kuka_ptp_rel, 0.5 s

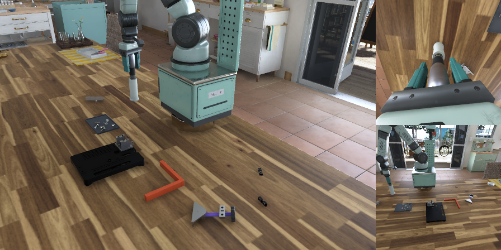R joints 58 30 -17 133 25 20 -24, 102 -362 164, 0 -1 -100, 95 30 0, 56. Camera 706 935 613, -51 -71 -47, -81 58 1

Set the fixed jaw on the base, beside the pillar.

PTP_REL {A1 -8.83, A2 -10.57, A3 -9.49, A4 -2.01, A5 -9.44, A6 12.43, A7 8.91}
GRIP(59.1)
